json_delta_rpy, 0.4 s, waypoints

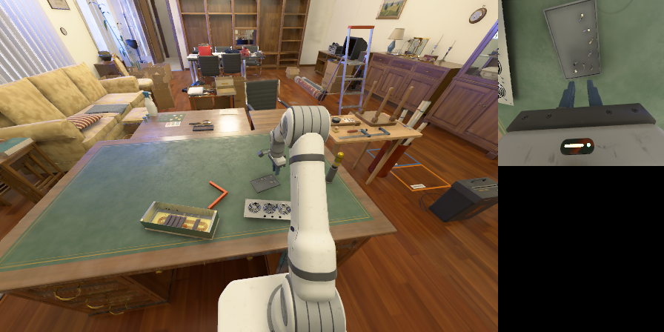R 656 -90 75, 1 -6 -100, 98 21 0, 23. Base. Camera 7 140 709, 74 -9 -66, -12 -99 0

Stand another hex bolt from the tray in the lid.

{"arm": {"position": {"x": 2.5, "y": 29.1, "z": -35.1}, "rotation": {"roll": 0.2, "pitch": -0.7, "yaw": -4.4}}, "base": {"forward": -0.1, "left": 0.0, "turn_left": 0.0}}
